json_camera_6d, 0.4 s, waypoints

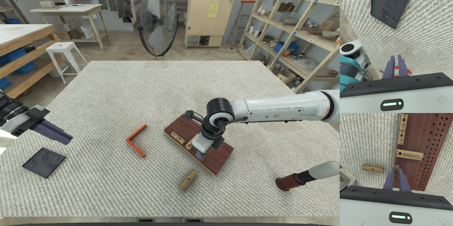R 132 173 510, 1 68 74, 71 -52 48, 16. L -436 114 512, 57 65 50, -22 -46 86, 13. Base. Head 0 48. Camera 559, 0 -67 -74
{"right": {"position": [0.132, 0.173, 0.510], "rotation": [-0.708, -0.517, 0.481, 0.706, -0.524, 0.476], "gripper": 0.016}, "left": {"position": [-0.436, 0.114, 0.512], "rotation": [-0.788, 0.604, 0.123, -0.222, -0.464, 0.857], "gripper": 0.013}, "base": [0.000, 0.000, 0.000], "head": [0.000, 0.837]}

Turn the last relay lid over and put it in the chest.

{"right": {"position": [0.132, 0.173, 0.509], "rotation": [-0.708, -0.518, 0.481, 0.706, -0.523, 0.476], "gripper": 0.009}, "left": {"position": [-0.524, 0.145, 0.522], "rotation": [-0.836, 0.511, -0.201, -0.484, -0.513, 0.709], "gripper": 0.013}, "base": [0.000, 0.000, 0.000], "head": [0.000, 0.838]}
